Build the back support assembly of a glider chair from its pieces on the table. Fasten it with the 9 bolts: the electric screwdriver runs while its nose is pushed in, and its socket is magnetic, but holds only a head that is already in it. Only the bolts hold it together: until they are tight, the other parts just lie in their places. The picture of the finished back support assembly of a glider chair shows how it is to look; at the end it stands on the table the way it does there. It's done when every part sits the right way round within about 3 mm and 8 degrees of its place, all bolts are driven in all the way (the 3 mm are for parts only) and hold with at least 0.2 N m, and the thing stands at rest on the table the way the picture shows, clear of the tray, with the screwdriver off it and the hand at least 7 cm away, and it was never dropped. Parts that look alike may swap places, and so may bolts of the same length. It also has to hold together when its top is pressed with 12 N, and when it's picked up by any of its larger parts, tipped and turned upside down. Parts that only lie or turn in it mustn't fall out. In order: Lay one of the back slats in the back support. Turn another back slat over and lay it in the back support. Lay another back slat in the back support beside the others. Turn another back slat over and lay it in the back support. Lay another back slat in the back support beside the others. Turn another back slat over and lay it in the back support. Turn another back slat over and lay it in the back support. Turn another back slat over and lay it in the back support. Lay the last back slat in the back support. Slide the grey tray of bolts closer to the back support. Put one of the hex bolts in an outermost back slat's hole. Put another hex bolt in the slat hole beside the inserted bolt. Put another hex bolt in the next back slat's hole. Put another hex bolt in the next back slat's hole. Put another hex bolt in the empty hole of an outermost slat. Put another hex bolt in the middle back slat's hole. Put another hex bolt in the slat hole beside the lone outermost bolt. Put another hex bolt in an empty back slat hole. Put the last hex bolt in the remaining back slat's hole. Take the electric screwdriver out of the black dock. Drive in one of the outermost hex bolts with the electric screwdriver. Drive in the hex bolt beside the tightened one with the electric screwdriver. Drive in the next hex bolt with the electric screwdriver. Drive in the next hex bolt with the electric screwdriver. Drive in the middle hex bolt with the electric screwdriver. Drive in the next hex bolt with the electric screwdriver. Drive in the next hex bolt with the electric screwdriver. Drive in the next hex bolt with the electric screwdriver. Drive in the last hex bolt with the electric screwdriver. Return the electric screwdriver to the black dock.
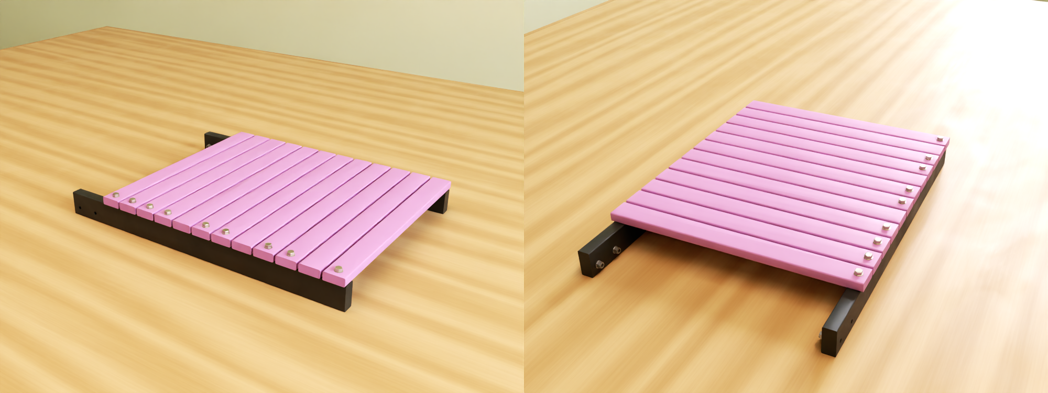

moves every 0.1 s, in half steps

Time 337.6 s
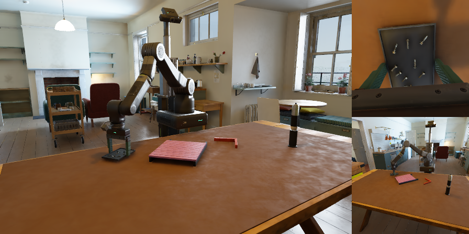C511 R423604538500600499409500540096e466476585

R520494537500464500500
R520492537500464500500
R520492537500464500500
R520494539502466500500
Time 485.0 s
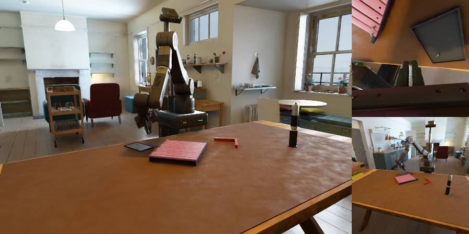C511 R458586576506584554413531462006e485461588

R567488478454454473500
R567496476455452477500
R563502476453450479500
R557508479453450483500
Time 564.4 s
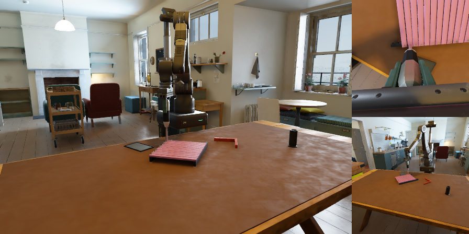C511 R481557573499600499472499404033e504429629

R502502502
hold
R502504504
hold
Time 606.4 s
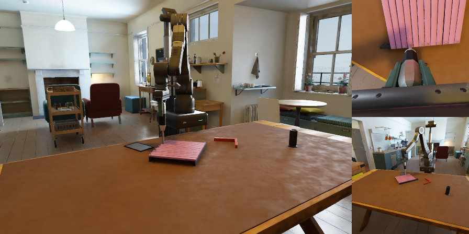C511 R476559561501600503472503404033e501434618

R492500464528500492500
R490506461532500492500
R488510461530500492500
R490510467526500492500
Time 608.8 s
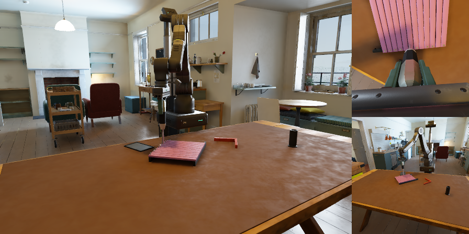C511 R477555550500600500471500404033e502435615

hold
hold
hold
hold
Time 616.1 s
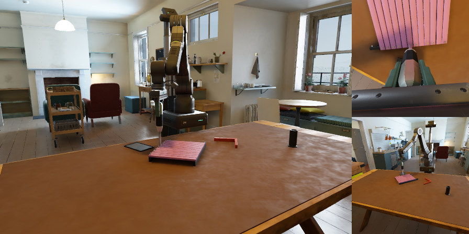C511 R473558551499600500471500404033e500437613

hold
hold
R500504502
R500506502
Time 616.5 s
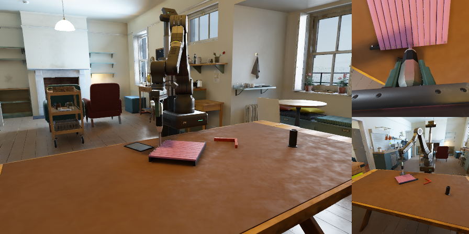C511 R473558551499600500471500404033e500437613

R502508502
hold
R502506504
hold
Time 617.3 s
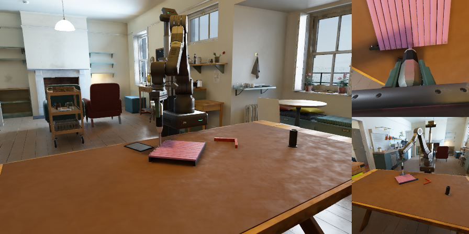C511 R473559551499600500471500404033e500437613

R500508502
hold
R502508502
hold
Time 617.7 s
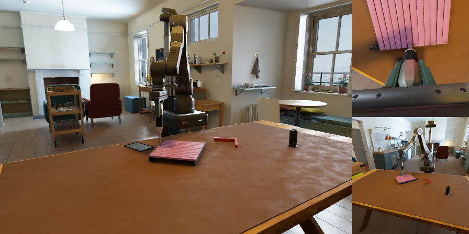C511 R473559551499600500471500404033e500437612

R502510504
hold
hold
R502508502
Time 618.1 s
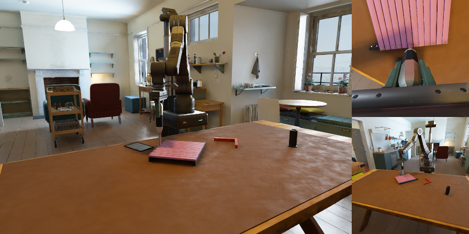C511 R473559551499600500471500404033e500437613

hold
hold
hold
R502508502
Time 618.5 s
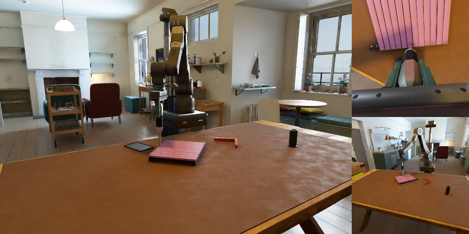C511 R473559551499600500471500404033e500437612

R502510502
hold
hold
hold
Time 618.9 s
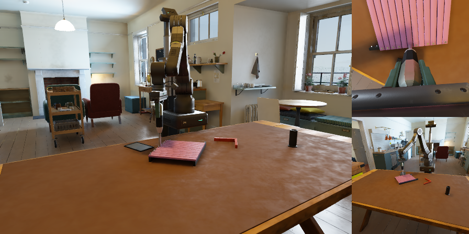C511 R473559551499600500471500404033e500437612

hold
hold
hold
hold
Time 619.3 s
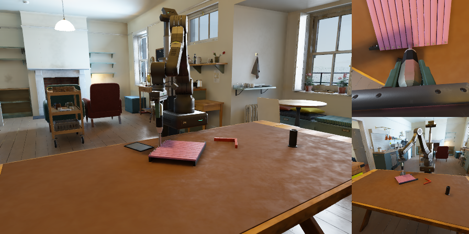C511 R473560551499600500472500404033e500437612

hold
hold
hold
hold
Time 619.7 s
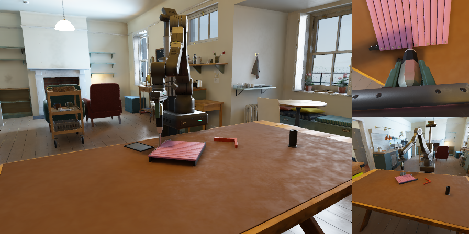C511 R473560551499600500471500404033e500437612

hold
hold
hold
hold
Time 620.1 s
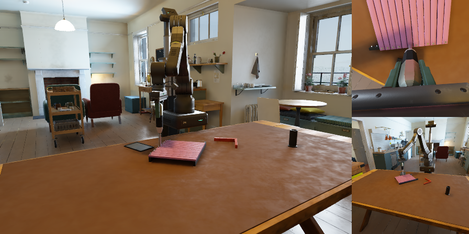C511 R473560551499600500471500404033e500437612

hold
hold
hold
hold
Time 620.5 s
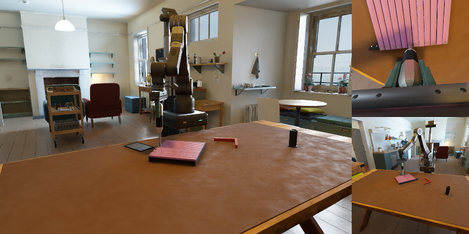C511 R473560551499600500471500404033e500437612

hold
R500508498502500498500
R495502486510500495500
R492498474520500493500
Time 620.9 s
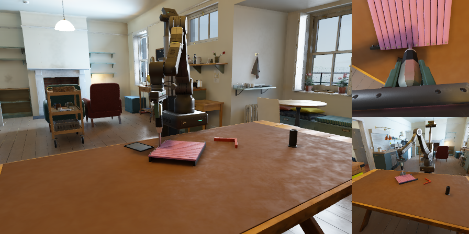C511 R472559548502600506471506404033e499439610

R490502465528500492500
R490508461530500492500
R488512461530500492500
R490510467526500492500
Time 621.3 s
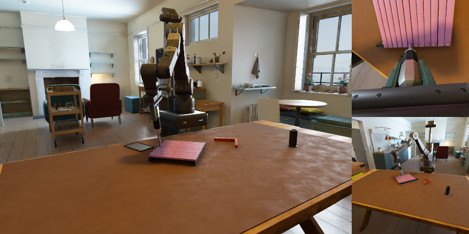C511 R470560539508595529472530409033e495450596

R495504478516500495500
R500494492506500500500
R502480504496500502500
R505472510490500503500
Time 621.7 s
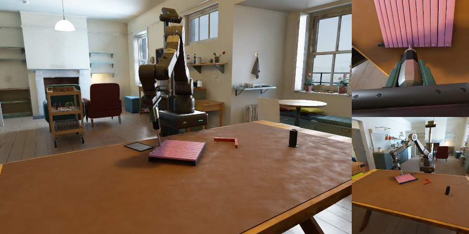C511 R469559538508595531472532409033e495455592

R509470513486500503500
R513478515482500503500
R515484517478500505500
R517484519474500508500
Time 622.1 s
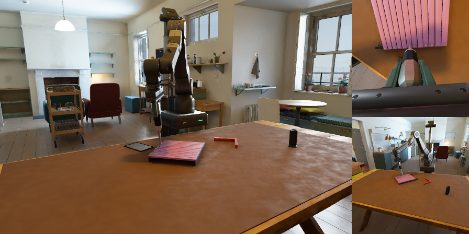C511 R472555541505599517472517406033e497446601

R517488519473500510500
R513494519476500507500
R511500517484500505500
R507502512490500503500
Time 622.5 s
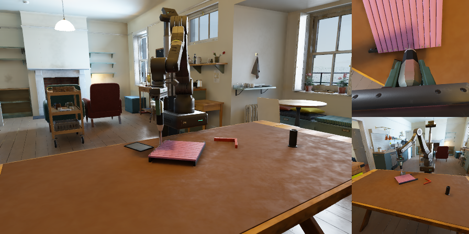C511 R475555544500600501471501404033e501438610

R504500506
hold
hold
hold
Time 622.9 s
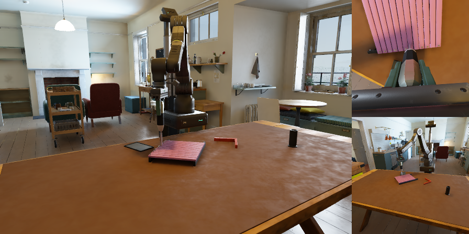C511 R475555544500600500471500404033e501438611

R500496504498500500500
hold
hold
hold
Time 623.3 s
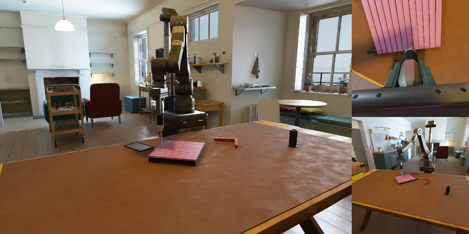C511 R475555544500600499471499404033e501438611

hold
hold
hold
hold
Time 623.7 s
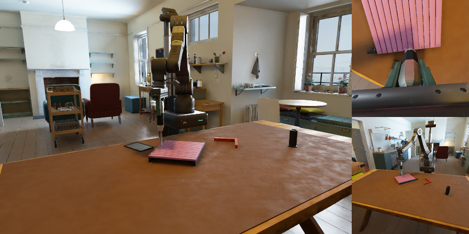C511 R475555544500600499471499404033e501438611

hold
R498494502
R494494506
R489496509
R487496509
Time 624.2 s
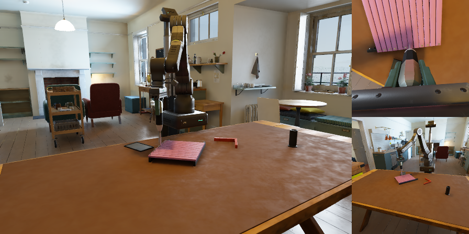C511 R473555545500600499471499404033e500438612

R488498507
R492498504
R496498504
R498498502
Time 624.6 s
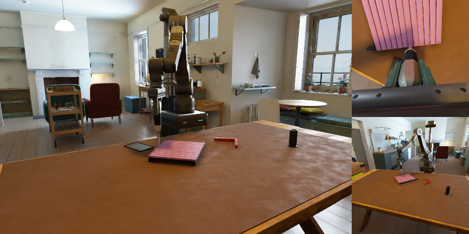C511 R471556545500600499471499404033e499438612

hold
hold
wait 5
R502500504
R500502504
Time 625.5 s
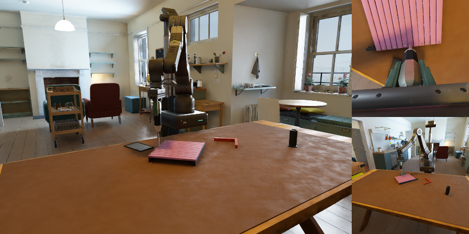C511 R471556545500600499471499404033e499438611

hold
hold
hold
R500498500
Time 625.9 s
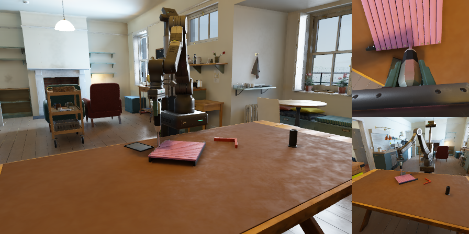C511 R471556545500600499471499404033e499438611

hold
R500498500
hold
hold
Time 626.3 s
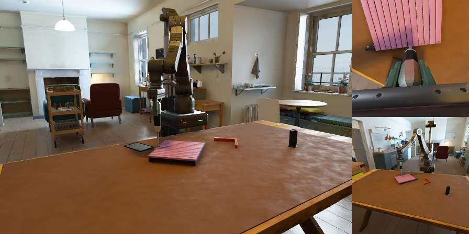C511 R471556545500600499471499404033e499438611

hold
hold
hold
hold
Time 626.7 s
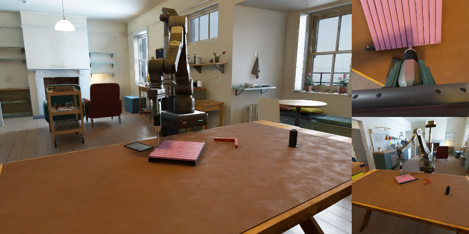C511 R471556545499600499471499404033e499438611

hold
hold
hold
hold
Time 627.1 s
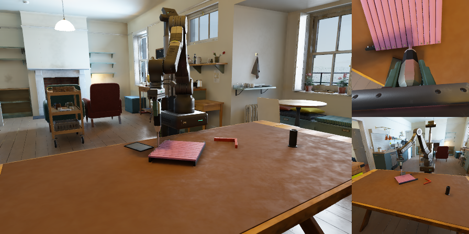C511 R471556545499600499471499404033e499438611

hold
hold
hold
R500500502
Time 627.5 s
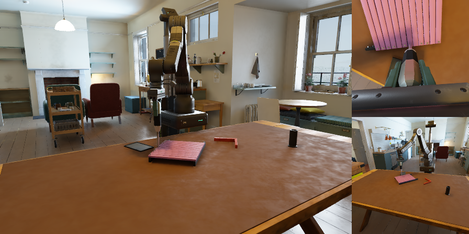C511 R471556545499600499471499404033e499438611

hold
R502502502
hold
R502502504
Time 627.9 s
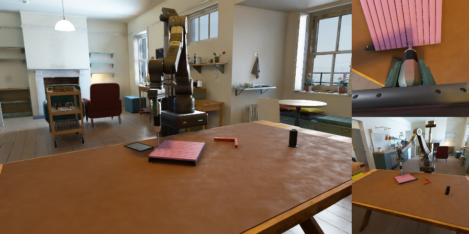C511 R471557545499600499471499404033e499438611

hold
R500502504
hold
R502502502
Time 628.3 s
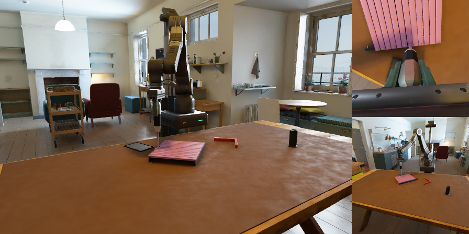C511 R471557545500600499471499404033e499438611

R502502502
hold
hold
R502504504
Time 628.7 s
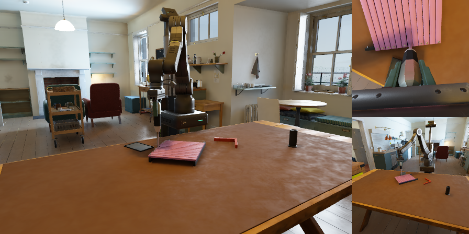C511 R471557545499600499471499404033e499438611

hold
hold
hold
hold
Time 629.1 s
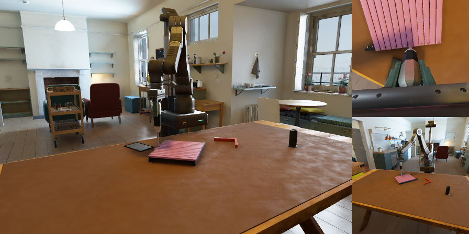C511 R471557545500600499471499404033e499438611

hold
R502502502
hold
hold
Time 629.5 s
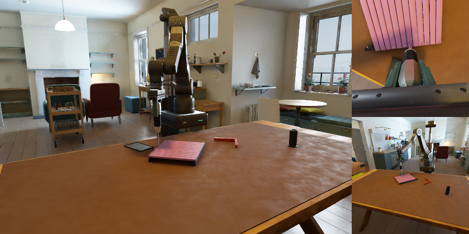C511 R471557545499600499471499404033e499439610

R500502502
hold
hold
R502504502
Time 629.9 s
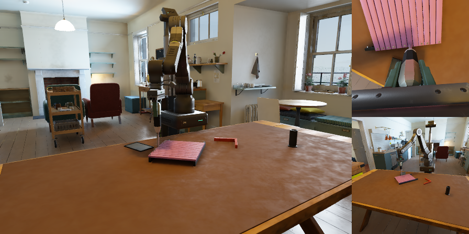C511 R471557545500600499471499404033e499439610

hold
R502502504
hold
hold
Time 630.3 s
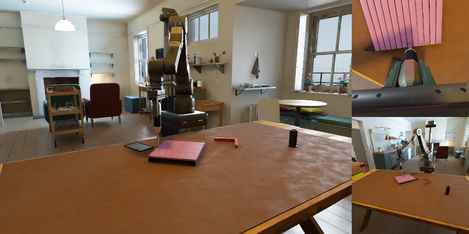C511 R471557545500600499471499404033e499439610

hold
hold
hold
hold
